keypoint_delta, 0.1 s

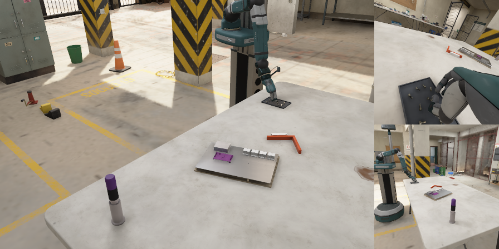R 492 793 1712, 35 94 -4, -13 0 -99, 1, tips 17 35 106, 18 59 108, 7 43 74. Base. Camera 815, -2 48 88, 100 4 0

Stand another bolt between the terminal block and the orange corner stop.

R506509503498501495500500504t500500500i500500500m500500500
